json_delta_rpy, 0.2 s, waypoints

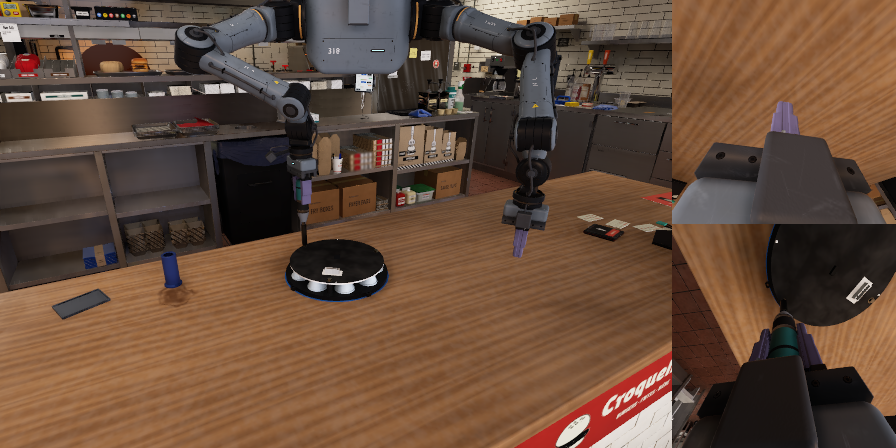R 305 -161 210, 0 0 -100, 84 55 0, 36. L 520 399 148, 0 0 -100, -46 -89 0, 0. Base. Camera 1440 -32 597, -92 -2 -38, -3 100 0

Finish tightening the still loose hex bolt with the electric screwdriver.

{"right": {"position": {"x": 1.4, "y": 0.7, "z": -1.5}, "rotation": {"roll": -0.1, "pitch": 0.0, "yaw": 0.0}, "grip": 0.01}, "left": {"position": {"x": -0.2, "y": 0.1, "z": 0.2}}, "base": {"forward": 0.0, "left": -0.1, "turn_left": 0.0}}
